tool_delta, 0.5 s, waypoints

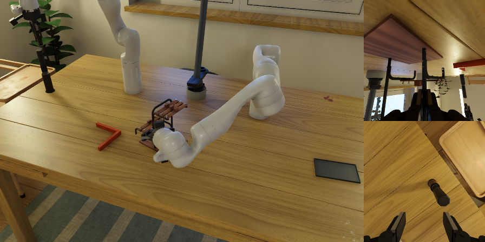R -673 522 1441, -1 100 1, -51 -1 86, 61. L -110 718 977, -30 42 86, -95 -1 -32, 6. Camera 814, 0 57 82, 100 1 0

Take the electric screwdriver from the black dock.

R506546502501501512500 L508499504500501500494
